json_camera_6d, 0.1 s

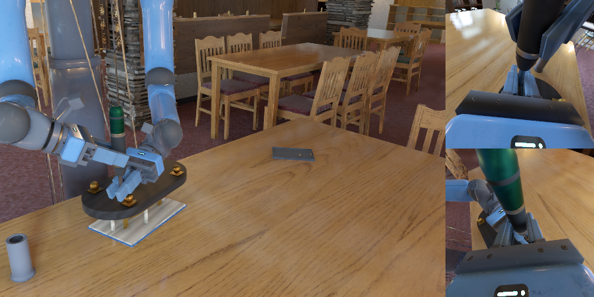R -222 16 864, 76 29 58, 46 40 -79, 30. L -232 96 885, -41 60 -68, -91 -22 35, 14. Base. Camera 573, 3 -92 -38
{"right": {"position": [-0.222, 0.016, 0.864], "rotation": [0.459, -0.872, -0.170, 0.461, 0.397, -0.793], "gripper": 0.030}, "left": {"position": [-0.232, 0.096, 0.885], "rotation": [-0.064, -0.766, -0.639, -0.909, -0.219, 0.354], "gripper": 0.014}, "base": [0.000, 0.000, 0.000]}

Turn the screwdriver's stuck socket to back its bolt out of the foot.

{"right": {"position": [-0.221, 0.017, 0.864], "rotation": [0.450, -0.879, -0.159, 0.464, 0.382, -0.799], "gripper": 0.000}, "left": {"position": [-0.232, 0.098, 0.883], "rotation": [-0.061, -0.768, -0.638, -0.910, -0.220, 0.351], "gripper": 0.000}, "base": [0.000, 0.000, 0.000]}
